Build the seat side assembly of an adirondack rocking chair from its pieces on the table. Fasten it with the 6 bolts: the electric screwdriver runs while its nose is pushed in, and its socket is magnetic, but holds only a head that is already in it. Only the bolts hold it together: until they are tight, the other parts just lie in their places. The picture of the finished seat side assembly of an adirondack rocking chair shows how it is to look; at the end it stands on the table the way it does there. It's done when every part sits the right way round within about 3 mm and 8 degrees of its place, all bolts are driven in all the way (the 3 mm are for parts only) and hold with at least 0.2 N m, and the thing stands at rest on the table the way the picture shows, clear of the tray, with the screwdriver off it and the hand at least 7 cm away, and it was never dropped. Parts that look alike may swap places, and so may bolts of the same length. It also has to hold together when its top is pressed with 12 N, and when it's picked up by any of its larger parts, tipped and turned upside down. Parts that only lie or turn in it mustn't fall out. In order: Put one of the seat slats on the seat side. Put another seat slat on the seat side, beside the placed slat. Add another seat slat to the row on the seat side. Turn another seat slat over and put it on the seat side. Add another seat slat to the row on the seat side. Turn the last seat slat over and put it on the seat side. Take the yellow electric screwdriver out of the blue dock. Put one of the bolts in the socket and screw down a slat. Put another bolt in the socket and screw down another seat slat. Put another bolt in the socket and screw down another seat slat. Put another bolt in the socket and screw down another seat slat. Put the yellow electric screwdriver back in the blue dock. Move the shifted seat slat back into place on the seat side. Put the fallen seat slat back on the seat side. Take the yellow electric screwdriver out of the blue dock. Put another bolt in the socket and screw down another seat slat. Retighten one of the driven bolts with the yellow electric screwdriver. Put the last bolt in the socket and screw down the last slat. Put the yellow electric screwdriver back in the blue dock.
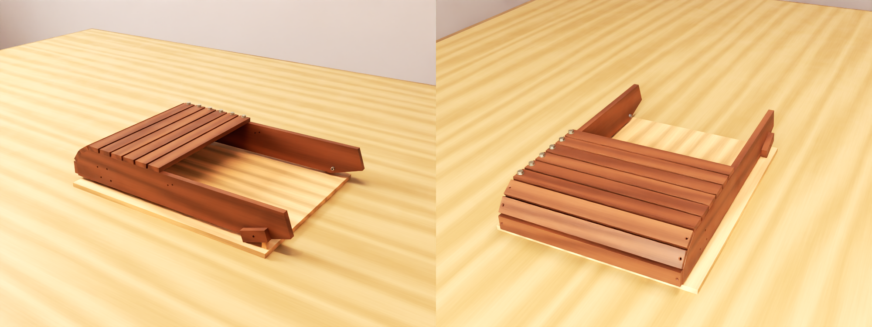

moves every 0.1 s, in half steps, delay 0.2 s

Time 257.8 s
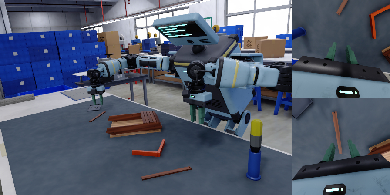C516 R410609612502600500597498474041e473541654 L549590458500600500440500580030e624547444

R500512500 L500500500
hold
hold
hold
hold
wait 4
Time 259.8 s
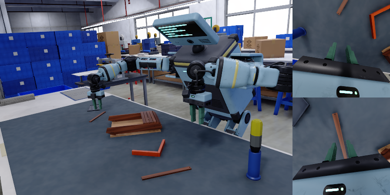C516 R408618614501600500595499468031e472546654 L549590458500600500441500580030e624547444

R500530502
R498522500
R498516500
R500512500
R500508500
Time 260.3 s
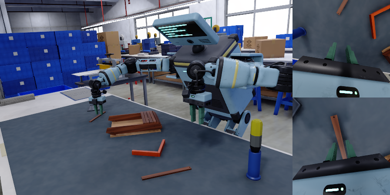C516 R409628615501600500595499468028e472550653 L549590458500600500440500580030e624547444

R500506500
hold
R500502500
R500500500500500500480
hold
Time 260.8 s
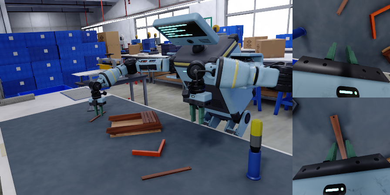C516 R409630615501600500595499468028e471551653 L549590458500600500440500580030e624547444

R500500500
hold
hold
hold
hold
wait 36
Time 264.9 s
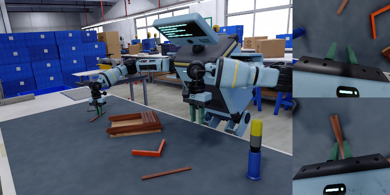C516 R409630615501600500595499468015e471551653 L549590458500600500440500580030e624547444

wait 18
R500498500 L498502498
R500486500 L492504493500504500500
R500470500 L483508487500506500503
R498450498 L464514475500510500500
R498434498 L447520462500516500500
R501426496500498500500 L436524450498520500500
R508428492500490498500 L431528445498522500505
